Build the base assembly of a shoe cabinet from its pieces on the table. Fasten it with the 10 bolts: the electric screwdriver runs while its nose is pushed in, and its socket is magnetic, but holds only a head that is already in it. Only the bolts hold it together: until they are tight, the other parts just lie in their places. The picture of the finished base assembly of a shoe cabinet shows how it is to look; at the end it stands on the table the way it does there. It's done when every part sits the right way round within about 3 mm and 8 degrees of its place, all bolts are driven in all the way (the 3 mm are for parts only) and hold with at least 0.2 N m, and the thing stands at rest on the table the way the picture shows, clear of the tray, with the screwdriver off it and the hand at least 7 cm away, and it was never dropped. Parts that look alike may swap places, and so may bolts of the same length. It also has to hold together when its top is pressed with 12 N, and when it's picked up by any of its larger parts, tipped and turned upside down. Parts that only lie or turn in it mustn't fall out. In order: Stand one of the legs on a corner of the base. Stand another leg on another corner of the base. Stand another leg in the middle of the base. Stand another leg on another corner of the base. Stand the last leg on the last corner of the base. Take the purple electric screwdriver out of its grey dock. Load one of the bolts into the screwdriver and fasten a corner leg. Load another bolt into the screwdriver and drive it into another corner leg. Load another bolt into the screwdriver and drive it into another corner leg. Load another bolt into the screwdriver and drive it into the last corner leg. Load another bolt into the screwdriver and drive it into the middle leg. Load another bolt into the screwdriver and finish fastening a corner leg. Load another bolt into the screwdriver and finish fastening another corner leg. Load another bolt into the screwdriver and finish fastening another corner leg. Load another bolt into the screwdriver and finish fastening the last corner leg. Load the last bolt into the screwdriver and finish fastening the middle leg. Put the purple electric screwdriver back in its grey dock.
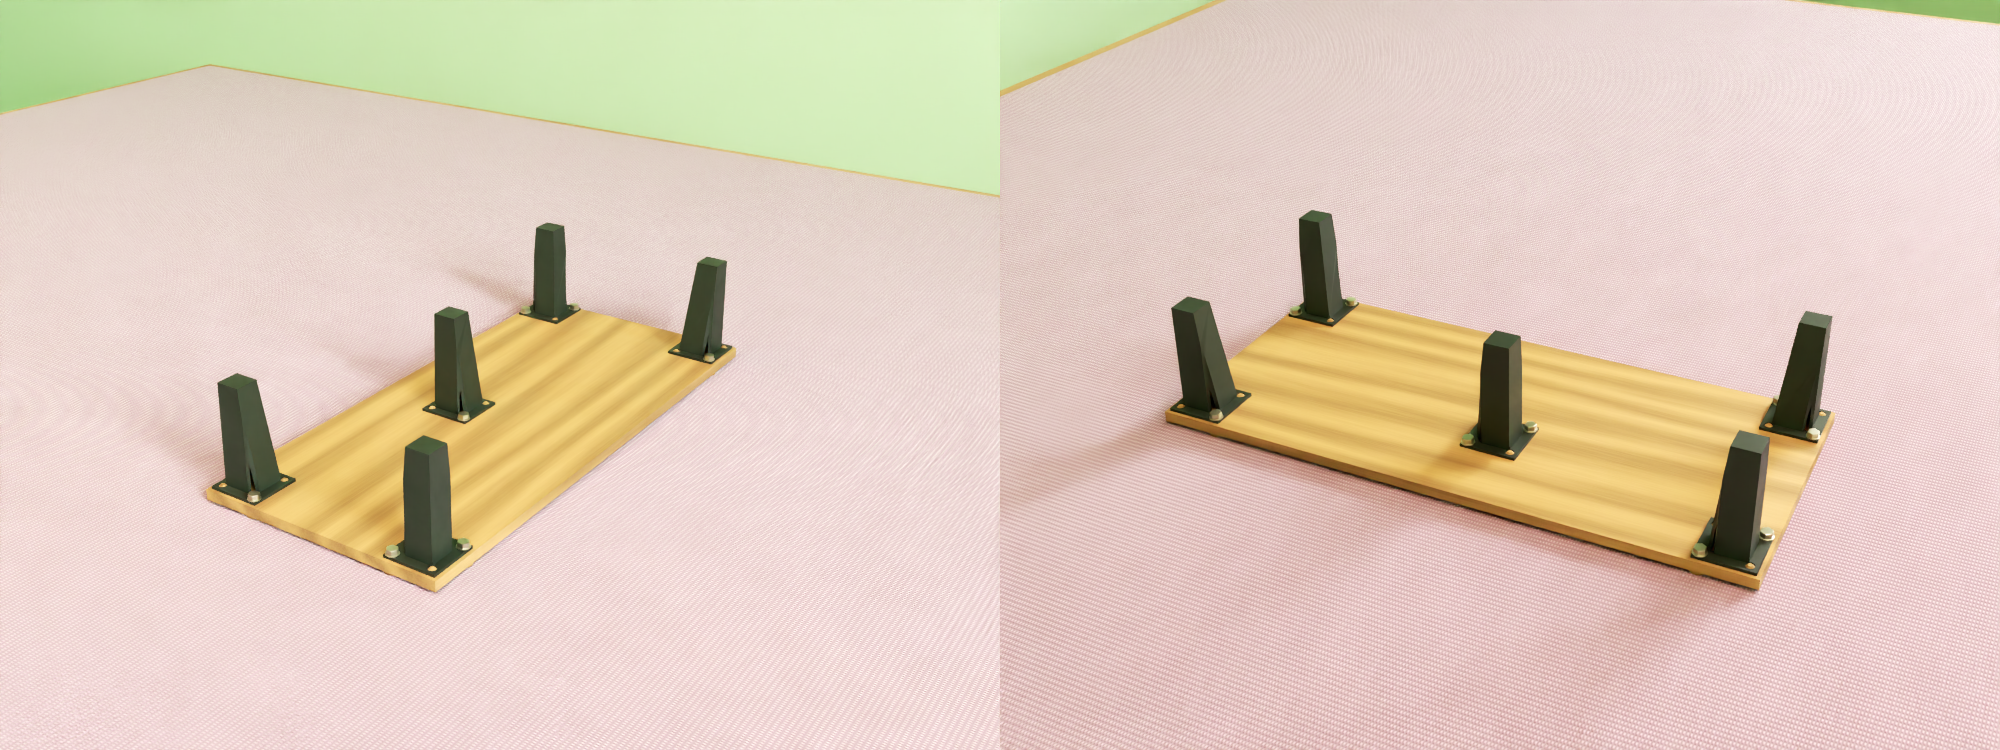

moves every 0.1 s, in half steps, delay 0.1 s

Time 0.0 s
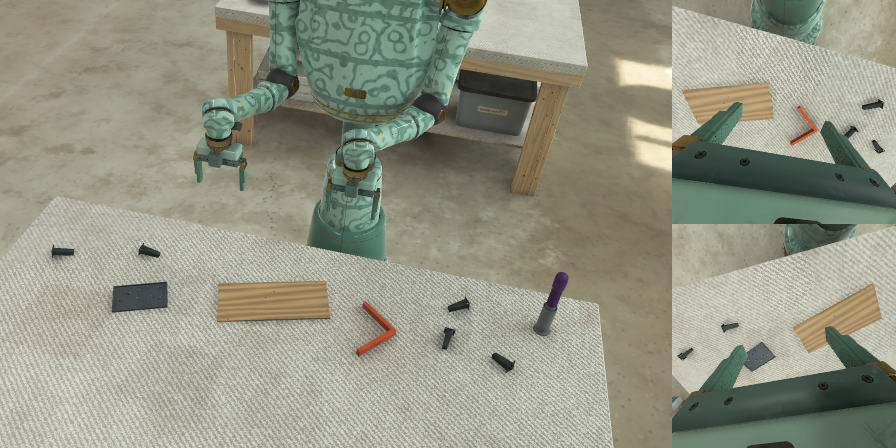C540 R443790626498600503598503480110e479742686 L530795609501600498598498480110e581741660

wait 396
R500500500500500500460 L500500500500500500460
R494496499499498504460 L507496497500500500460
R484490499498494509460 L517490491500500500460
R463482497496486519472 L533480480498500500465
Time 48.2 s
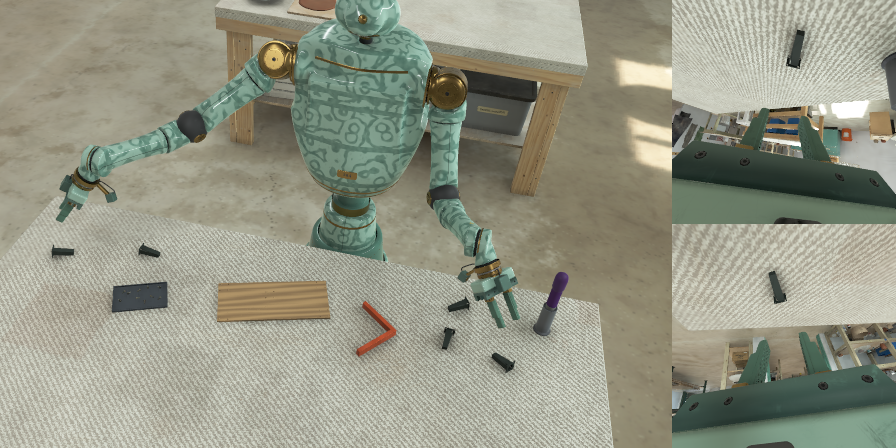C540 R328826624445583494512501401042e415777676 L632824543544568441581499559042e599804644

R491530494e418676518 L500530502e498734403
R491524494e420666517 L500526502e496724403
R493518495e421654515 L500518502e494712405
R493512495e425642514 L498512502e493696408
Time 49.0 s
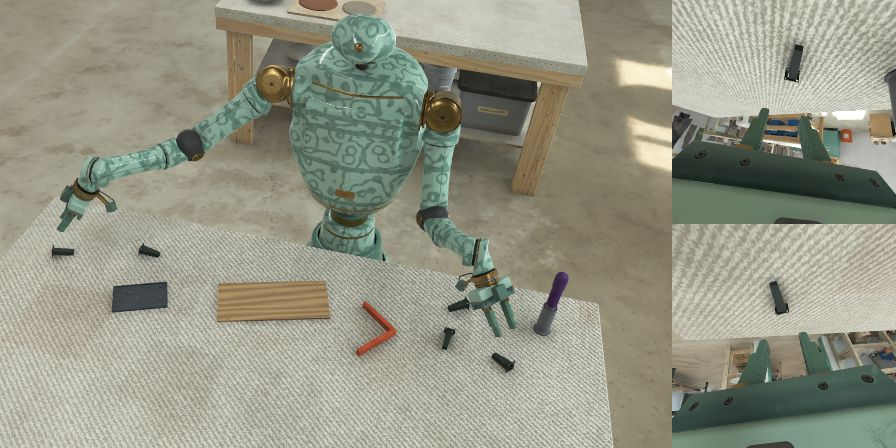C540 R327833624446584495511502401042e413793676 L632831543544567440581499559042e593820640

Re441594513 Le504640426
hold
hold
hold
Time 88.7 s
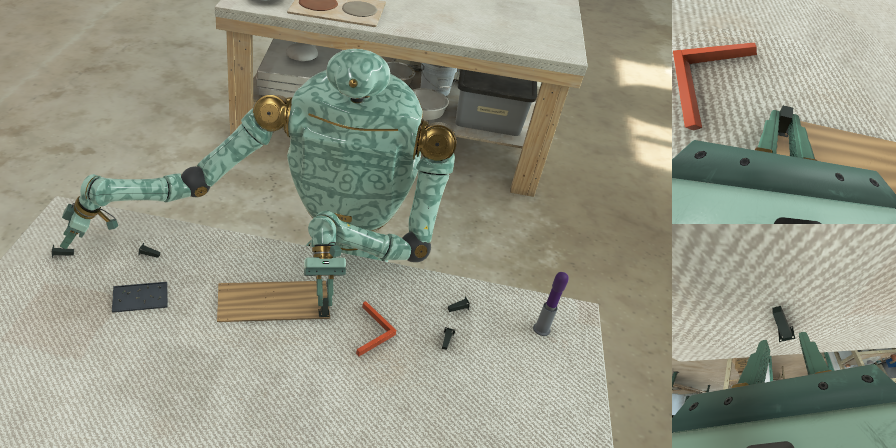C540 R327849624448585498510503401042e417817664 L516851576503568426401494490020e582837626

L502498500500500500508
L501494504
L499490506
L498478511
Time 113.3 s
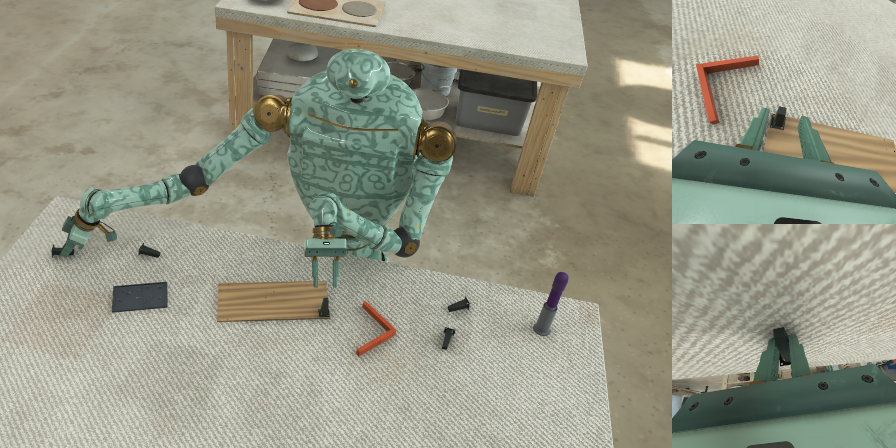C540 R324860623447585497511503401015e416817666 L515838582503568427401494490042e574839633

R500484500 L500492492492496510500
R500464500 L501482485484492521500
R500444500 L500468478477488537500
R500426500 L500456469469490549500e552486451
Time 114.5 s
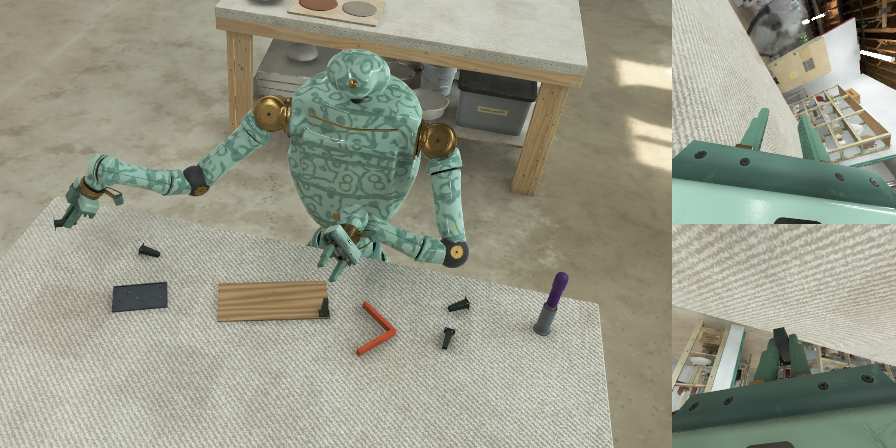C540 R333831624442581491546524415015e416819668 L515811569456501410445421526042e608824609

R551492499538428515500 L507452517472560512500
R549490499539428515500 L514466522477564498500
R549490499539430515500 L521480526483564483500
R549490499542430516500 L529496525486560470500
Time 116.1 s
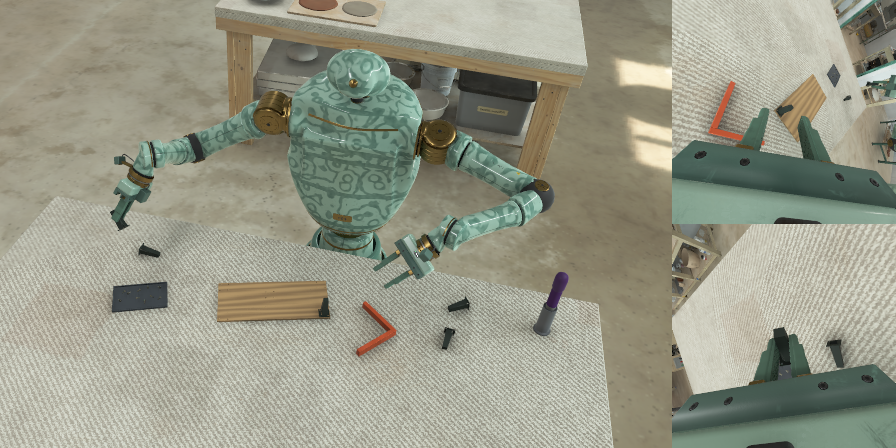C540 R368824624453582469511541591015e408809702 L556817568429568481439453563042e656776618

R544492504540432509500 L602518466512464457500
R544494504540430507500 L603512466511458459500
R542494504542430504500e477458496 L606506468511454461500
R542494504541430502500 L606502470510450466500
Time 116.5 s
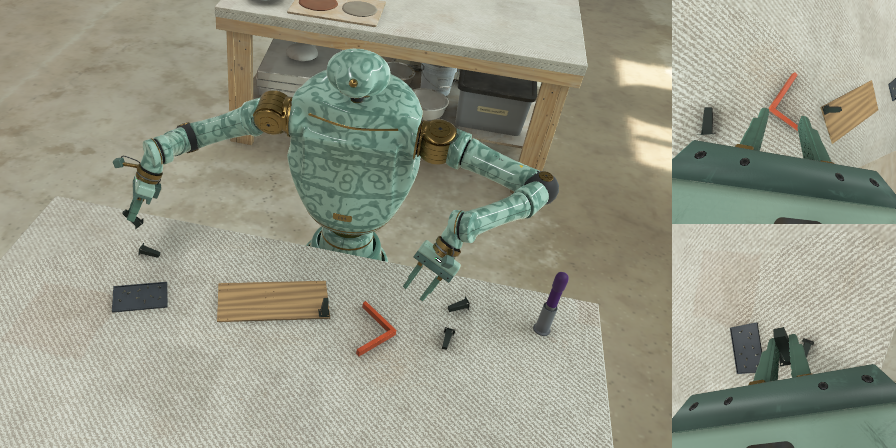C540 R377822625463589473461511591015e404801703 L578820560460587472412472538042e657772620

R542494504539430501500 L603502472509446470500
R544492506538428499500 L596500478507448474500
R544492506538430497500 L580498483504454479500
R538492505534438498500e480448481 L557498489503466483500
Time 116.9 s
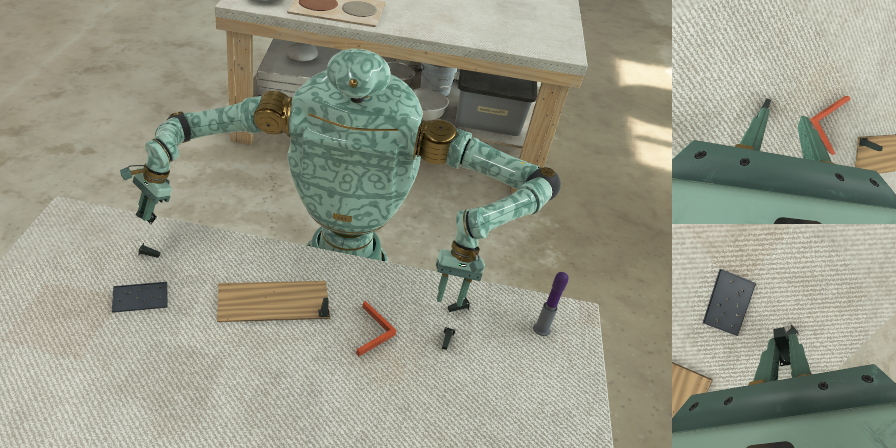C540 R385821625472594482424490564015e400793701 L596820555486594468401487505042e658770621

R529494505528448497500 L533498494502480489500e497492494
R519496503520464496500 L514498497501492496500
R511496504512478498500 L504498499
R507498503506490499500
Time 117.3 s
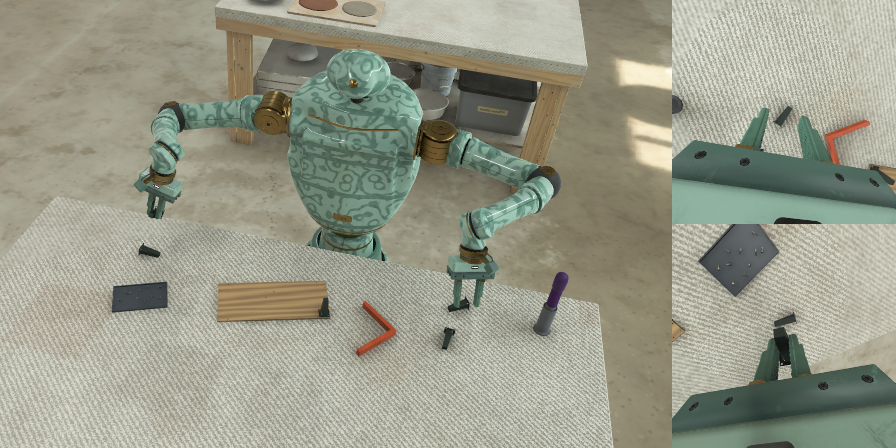C540 R392820625479598494405481525015e396782698 L605819553499595469401495488042e658769620

hold
hold
hold
hold
B500505500
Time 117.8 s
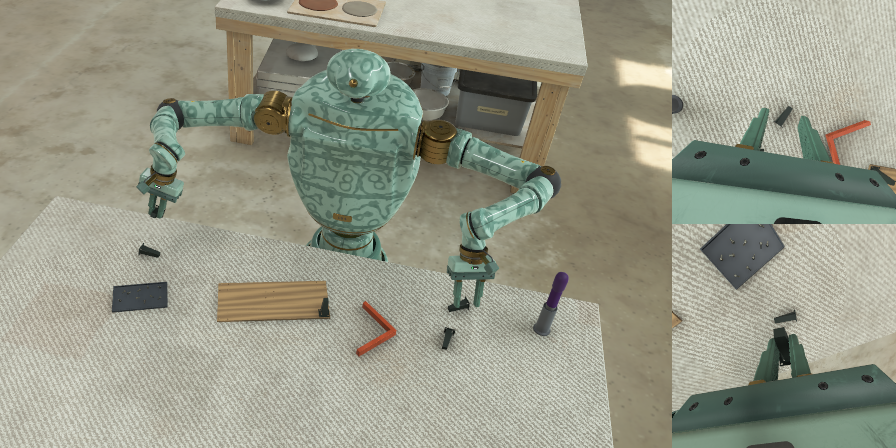C540 R393820625479598495404481522015e396781697 L605820553499595469401495488042e658769620

B501516500
B501528500
B501539500
L504502501500500500500 B501548500
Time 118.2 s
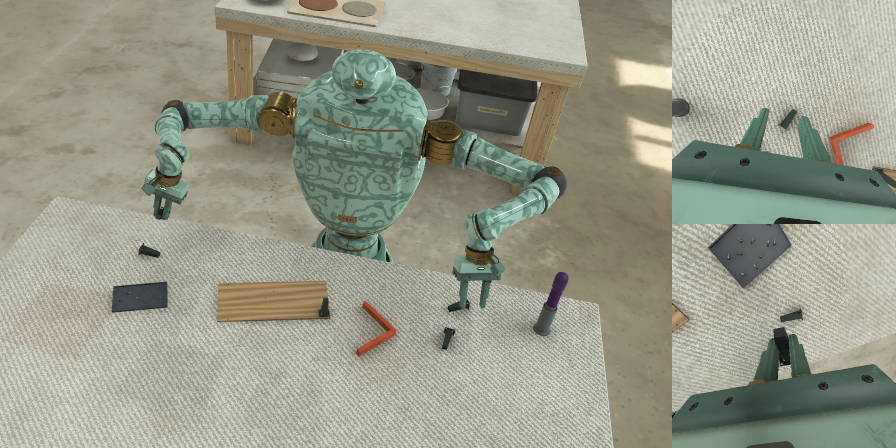C540 R401820623480598495404481523015e407781695 L613820551500595469401496488042e668769617

B502553500
B502553500
B502552501
B501546501
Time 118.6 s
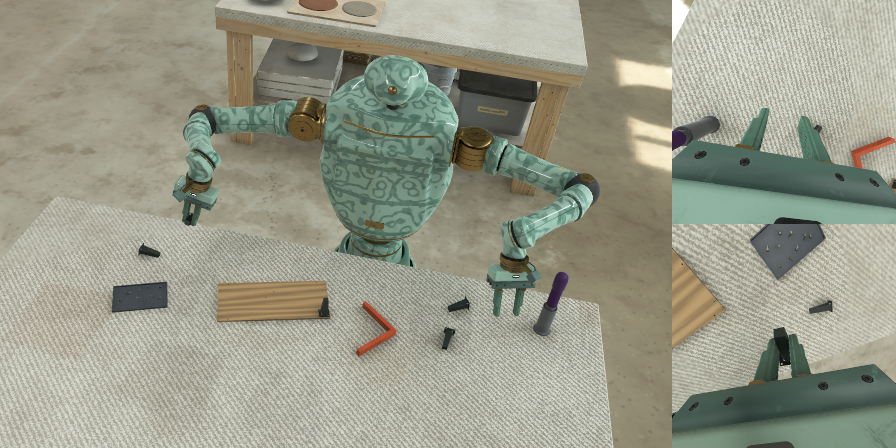C540 R420820618479598495404481523015e424781691 L632820546500595469401496488042e685769613

B501537500
B501525500
L494496501 B500512500
hold
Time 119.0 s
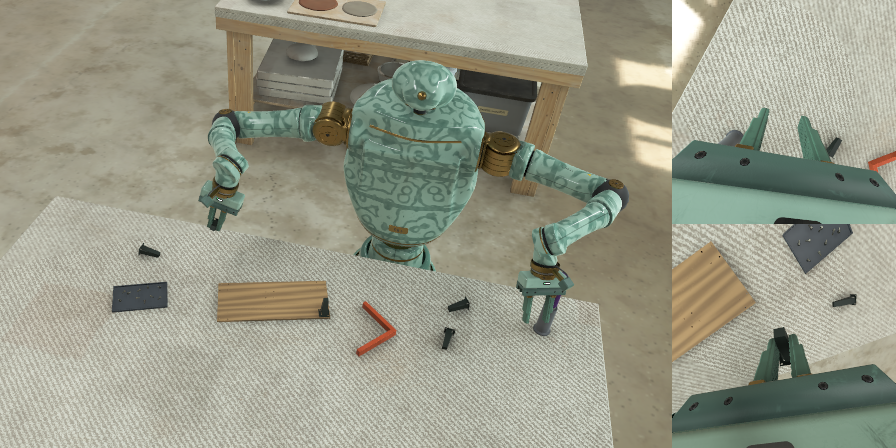C540 R437820614479598495404481522015e440781686 L649820542499595469401495488042e701769609

hold
hold
hold
hold
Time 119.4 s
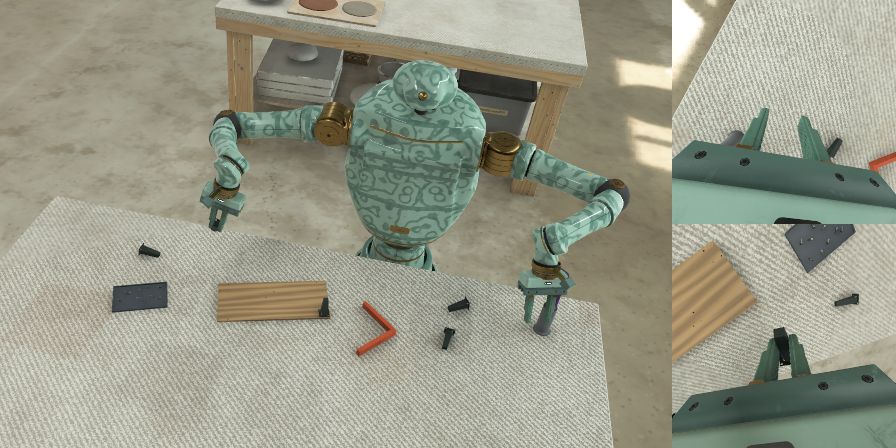C540 R436820614479598495404481522015e440781686 L649820542500595469401496488042e701769609

hold
hold
hold
hold
hold
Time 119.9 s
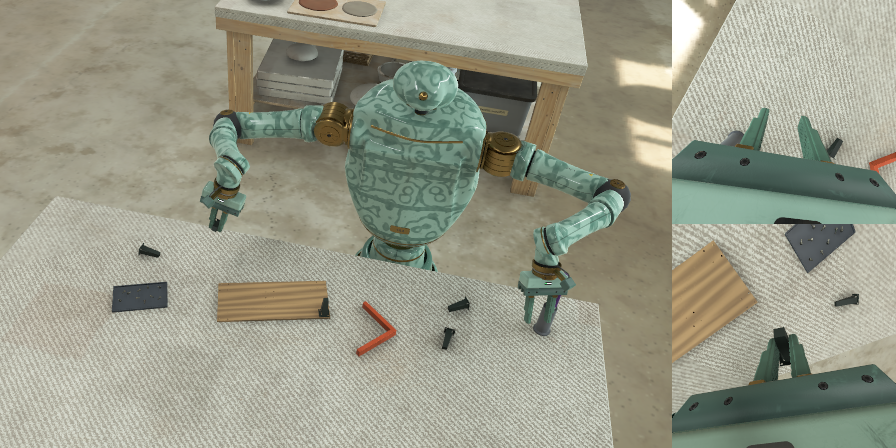C540 R436820614479598495404481522015e440781686 L649820542500595469401496488042e701769609

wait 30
R500500498 L500496500
R500504492498504502500 L500484500
R503508481493510507500 L500470502
R504518465488518512500e498506476 L500456502
R504526448483524517500 L500450500
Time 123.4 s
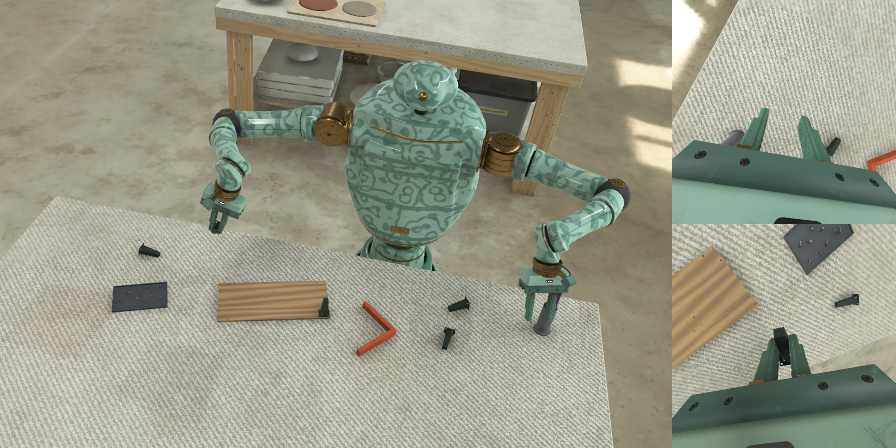C540 R436822611475597493407478528015e439780683 L649815542500595469401496488042e701768609

R507532428478532524500 L500458498
R509534417473538530500 L500470500
R512534414471540532500 L500484500
R515534418469542532500e546582418
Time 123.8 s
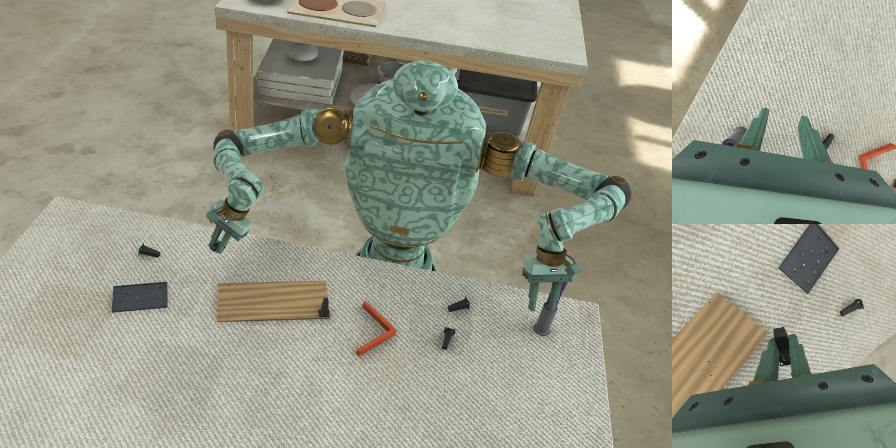C540 R437828599459591488419470550015e442792672 L648808542500595469401496488042e701766609

R515534420467542533500
R518534421465542531500
R519532419463540531500
R520530421463538529500
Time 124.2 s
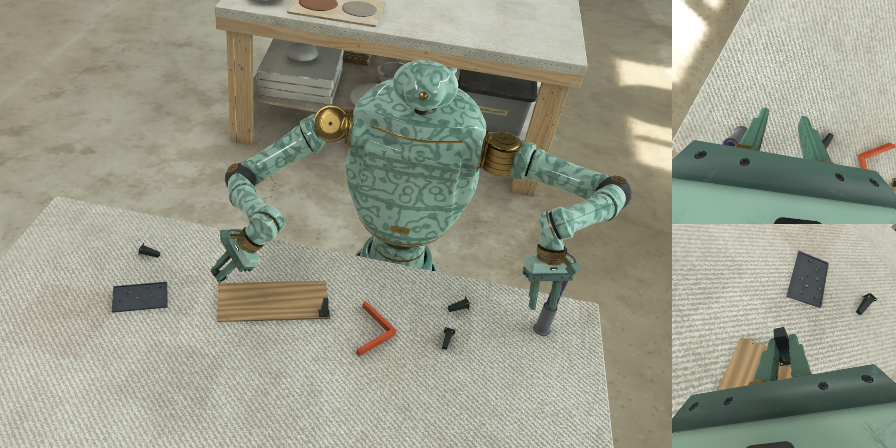C540 R441835580434573486450471582015e456811650 L648807542500595469401496488042e701766608

R520530421461536530500
R520530423460532528500
R518528432464526525500
R514526442469520520500
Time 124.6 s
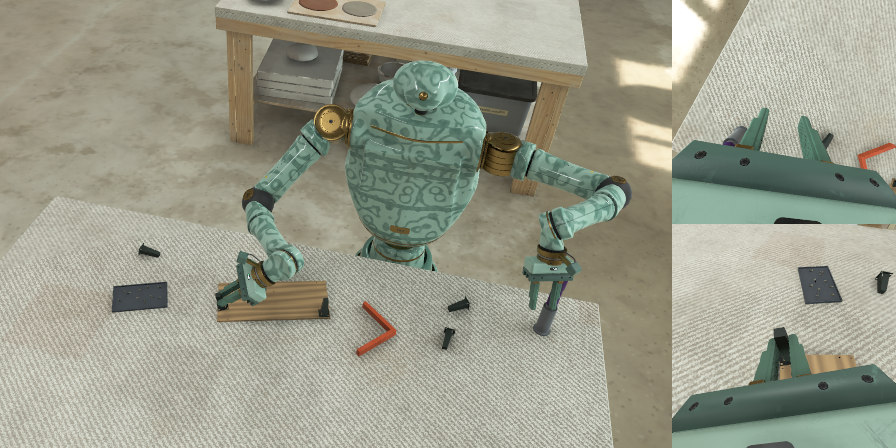C540 R445842563417554488478488597015e470815635 L648807542500595469401496488042e701766608

R509518462478512512500
R506510478485506507500
hold
hold
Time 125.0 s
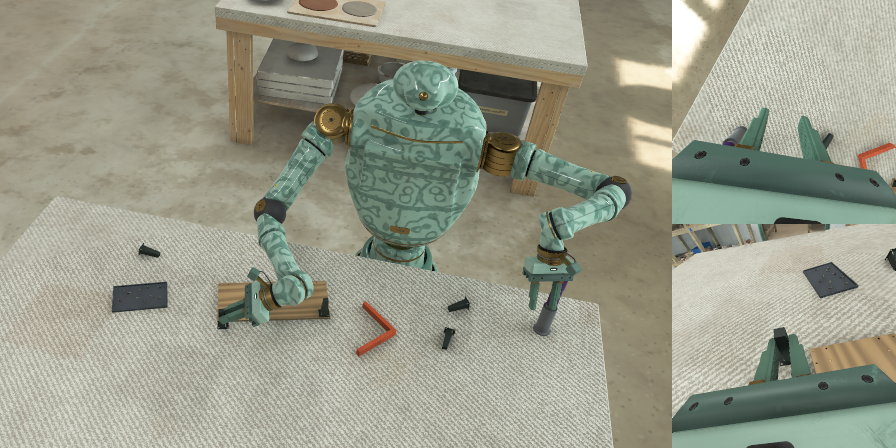C540 R446845556411545488487501599015e475815629 L648807542500595469401496488042e701766608

hold
hold
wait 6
R499500504
R498500511
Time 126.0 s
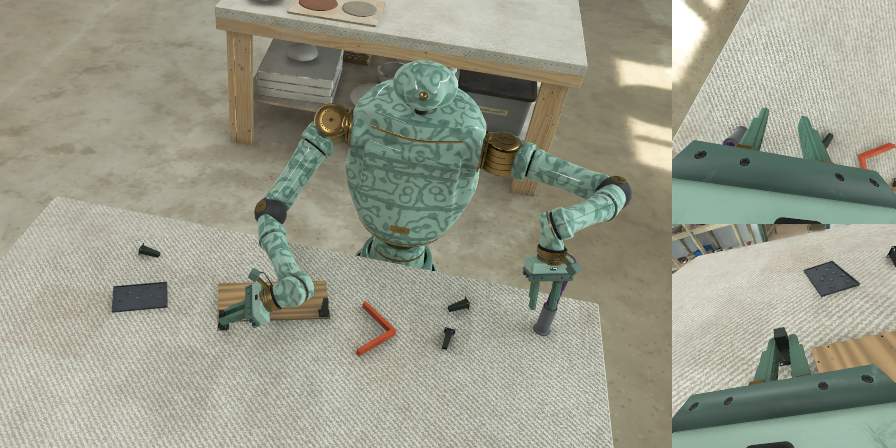C540 R446845556411545488487501599015e475815630 L648807542500595469401496488042e701766608

R496502523502500502500
R495504536504500501500
R494504544504498501500
R494506546504498501500
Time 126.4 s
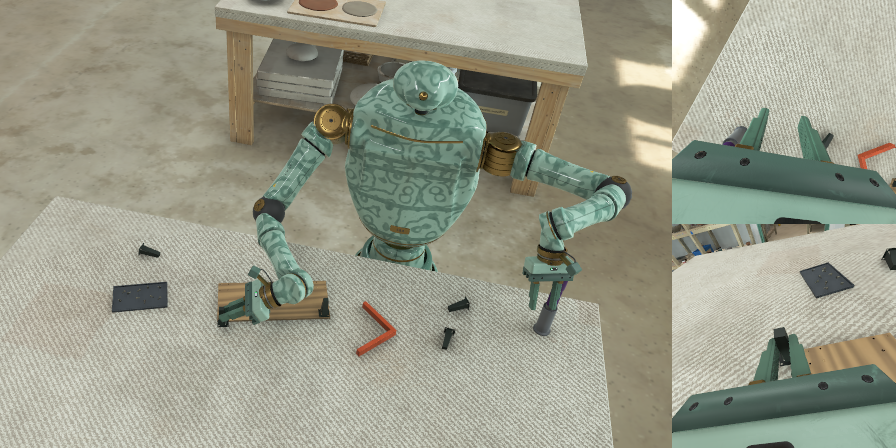C540 R446846562411545488486499599015e472818636 L648807542500595469401496488042e701766608

R495508540
R495510529502502502500
R497510517
R497510507
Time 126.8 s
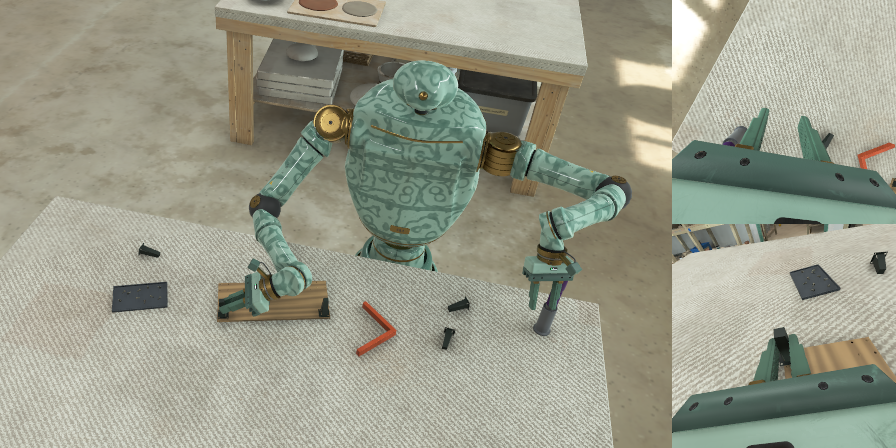C540 R445848569411544489486497599015e470820641 L648807542500595469401496488042e701766608

R498510502
R500508502
R502506502
hold
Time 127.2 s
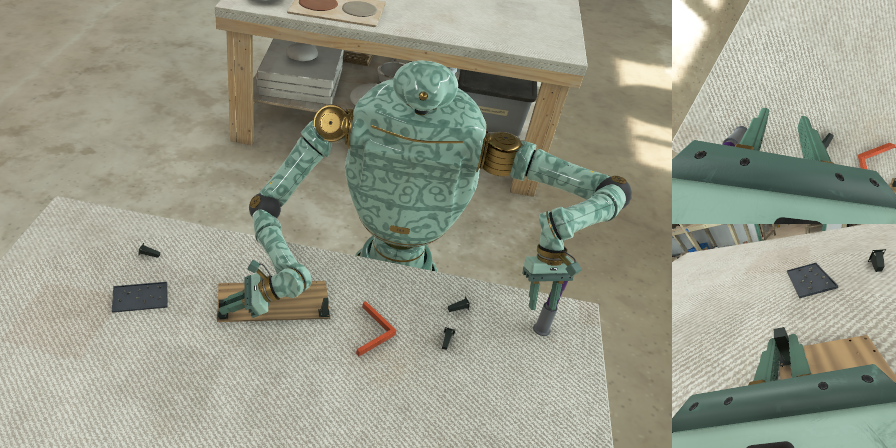C540 R444850570411544489486497599015e470820641 L648807542500595469401496488042e701766608

R500502500
hold
hold
R500500500500498500500
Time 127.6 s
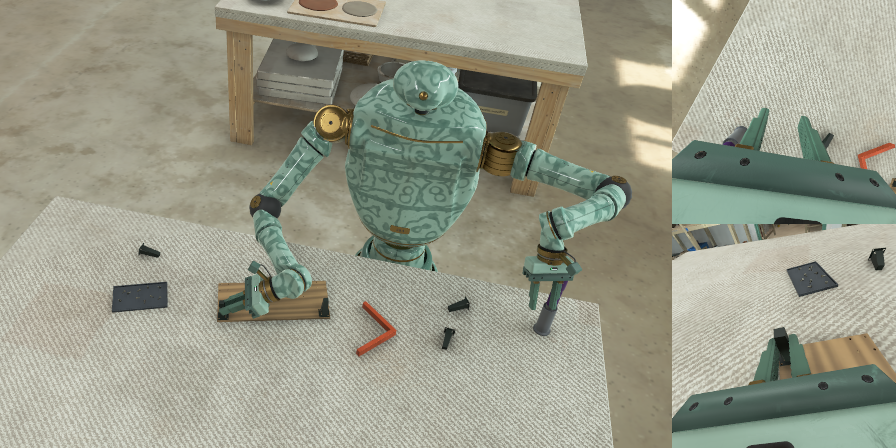C540 R445850570411544489486496599015e470820641 L648807542500595469401496488042e701766608

hold
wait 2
R498502502
hold
R500502500
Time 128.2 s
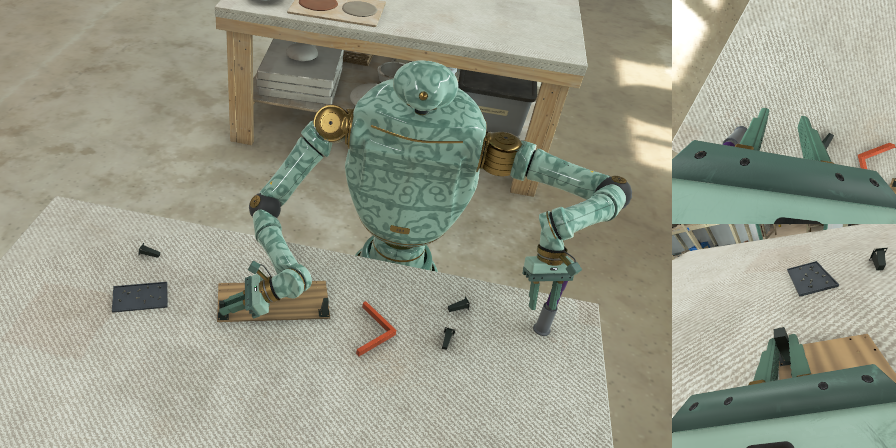C540 R445851570411544488485497599015e470820641 L649807542500595469401496488042e701766608

hold
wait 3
R500502500500500500519
hold
R500496500500500500508
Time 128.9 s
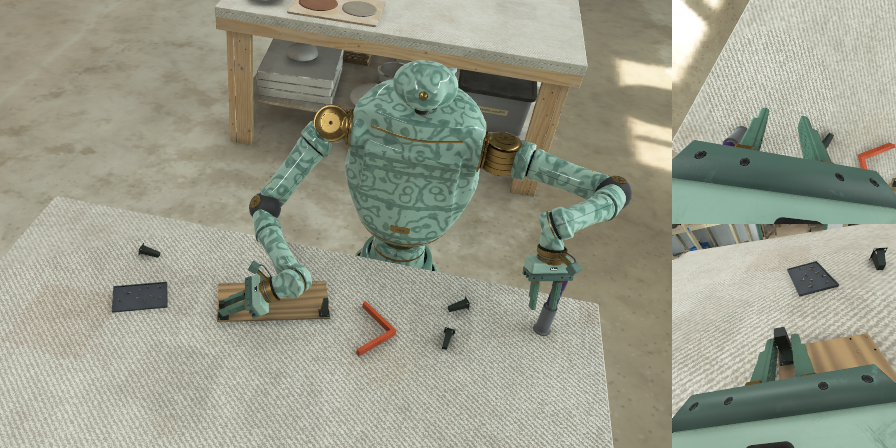C540 R445851570411544489486496599034e470820641 L648807542500595469401496488042e701766608

R504492501
R511486502
R517474503
R521464502
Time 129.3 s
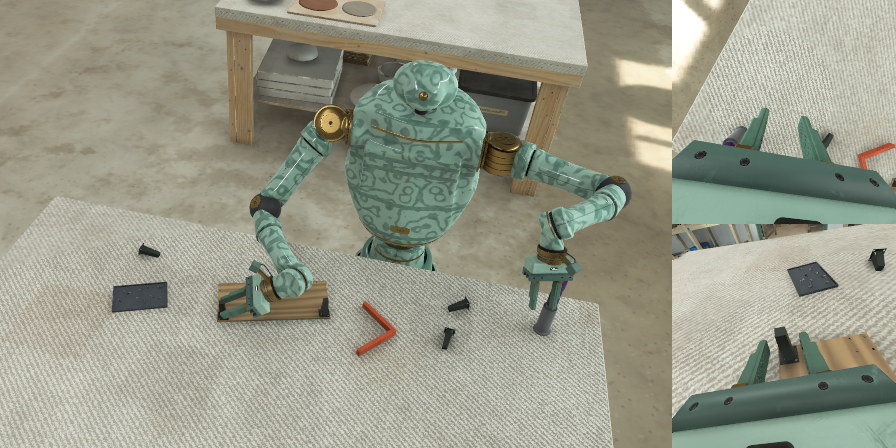C540 R446849570411544488485496599042e471821641 L648807542500595469401496488042e701766608

R523458504e511506496
R519462505
R513472504
R509484502
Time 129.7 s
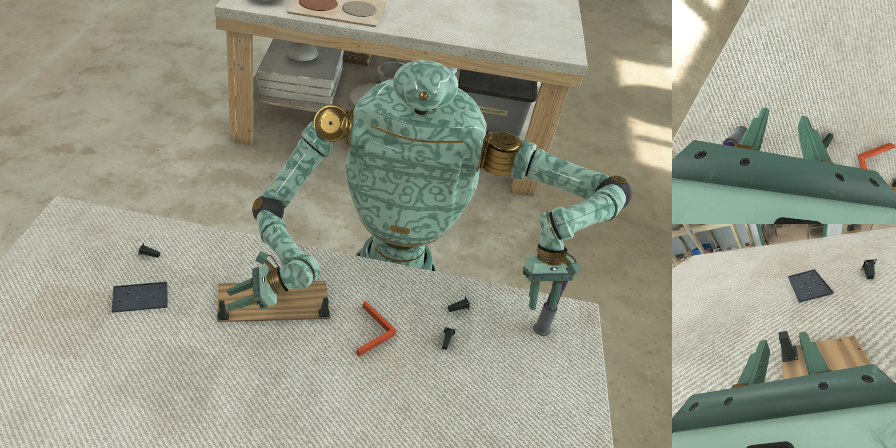C540 R450841570411544488485497599042e473823641 L648807542500595469401496488042e701766608

hold
hold
R500498500
R500498500
hold
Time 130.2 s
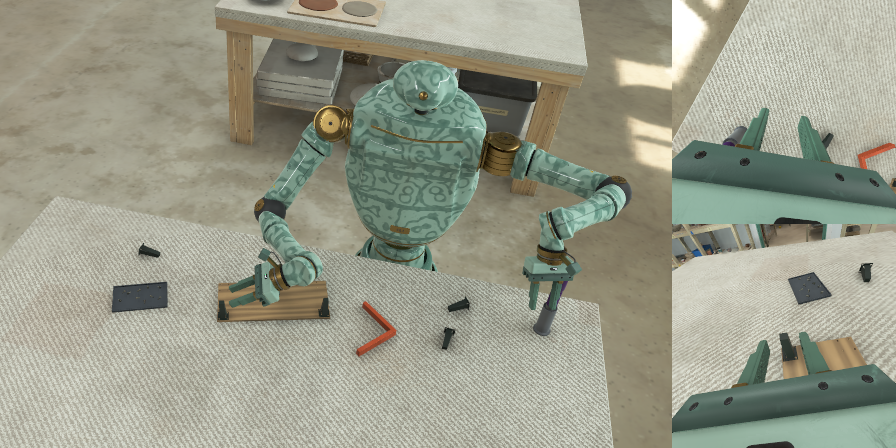C540 R451839570411544489486496599042e474823641 L648807542500595469401496488042e701766608

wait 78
R497500505
R490500512496498499500
R476500525491496496500
R461500542484496493500
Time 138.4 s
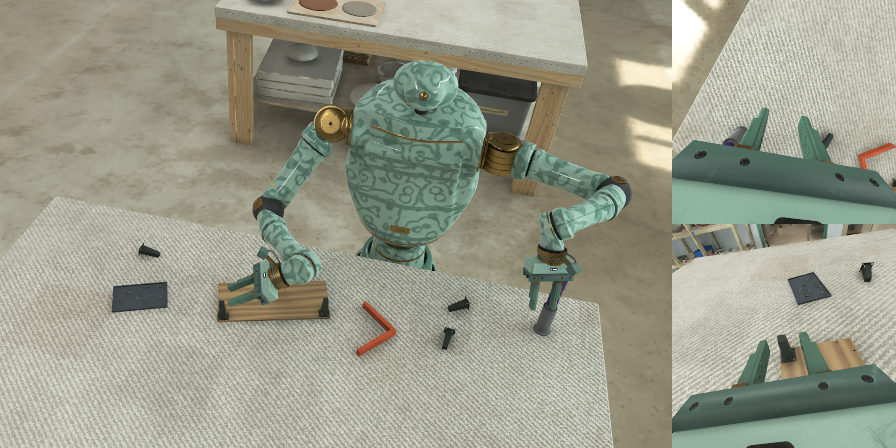C540 R450840572411544487484499599042e472823642 L649807542500595469401496488042e701766608

R448502557478496490500
R438500569469498488500e417454597
R433498576463504487500
R431498576459510485500
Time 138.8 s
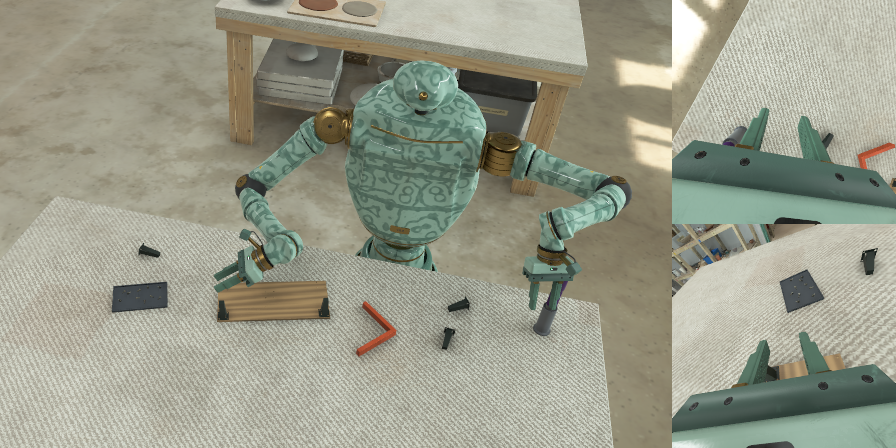C540 R438840585415547476483519597042e458817659 L648807542500595469401496488042e701766608

R435496573454516484500
R436496569450524483500
R437496565446530482500
R439496562442536483500
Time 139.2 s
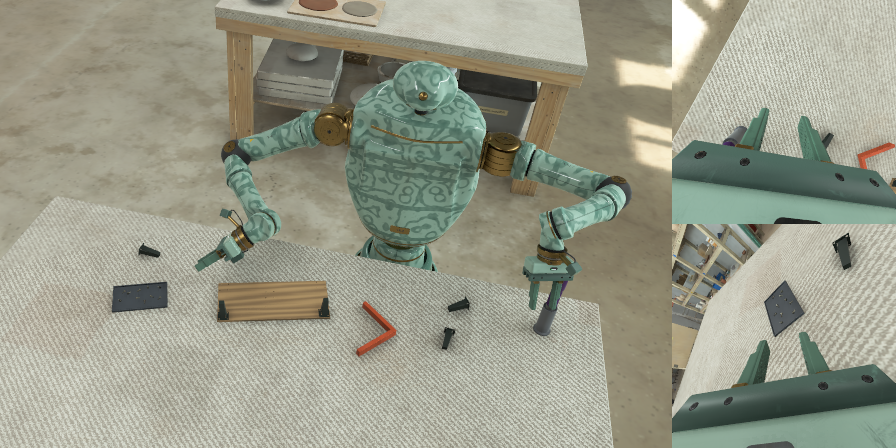C540 R422840602417547470504558582042e444797683 L648807542500595469401496488042e701766608

R444494557440540485500
R447494555438544485500e483426519
R452494550439548487500
R454494547439550487500
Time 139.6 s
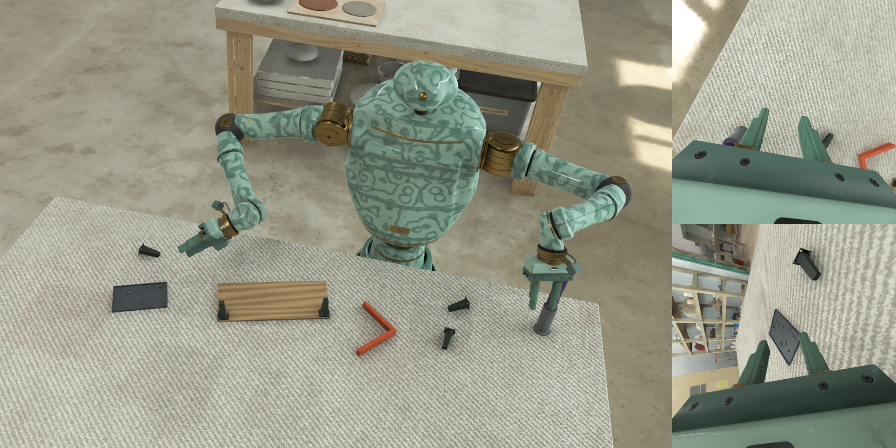C540 R411840613413544476532585542042e440781688 L648807542500595469401496488042e701766608

R458494545439550489500
R461492540439552491500
R464492535440554493500
R467494531440556493500
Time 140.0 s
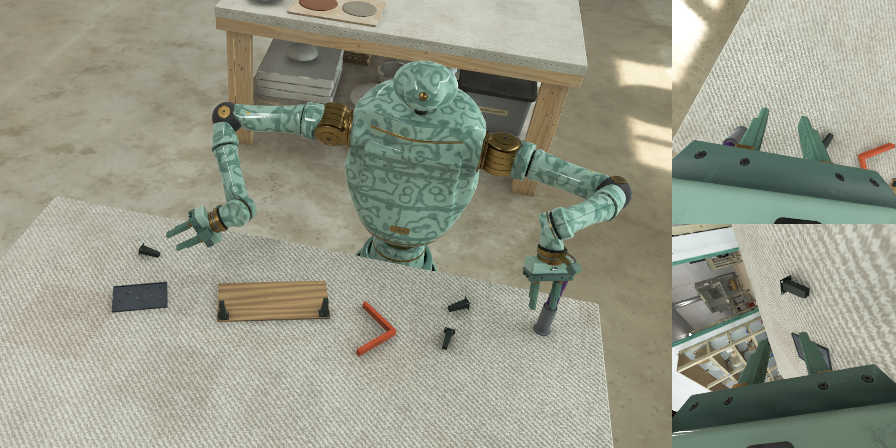C540 R403839621410543490544589486042e439774687 L648807542500595469401496488042e701766608

R471496528440556495500e506534509
R474496523442556497500
R475498521442556497500
R477498517442556495500
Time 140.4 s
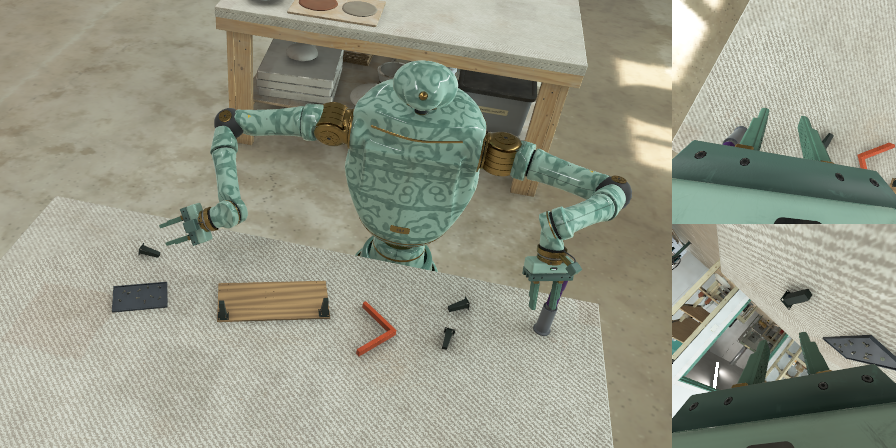C540 R397839626412546509529569434042e441784690 L648807542500595469401496488042e701766608

R478496512444556494500e514556499
R479498510444556492500
R481502506444554492500
R482504503443550490500
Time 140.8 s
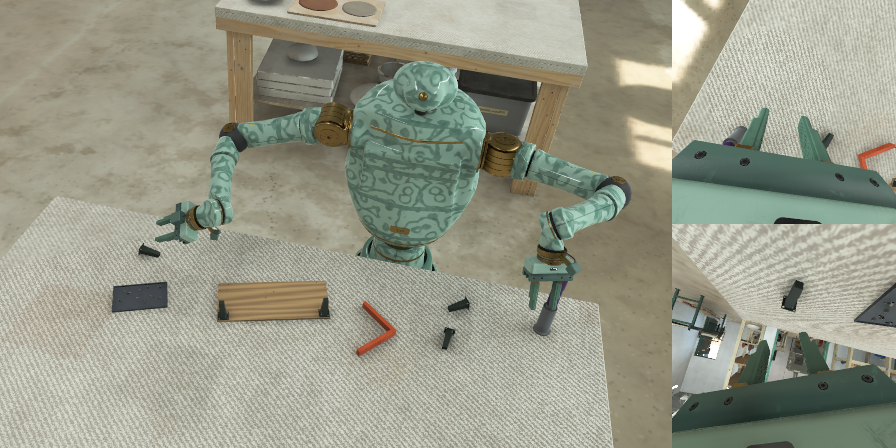C540 R392839627421558522498533406042e444796689 L648807542500595469401496488042e701766608

R484510501449544491500
R487522498460534491500
R489532498475520495500
R492538500487508498500e506508497
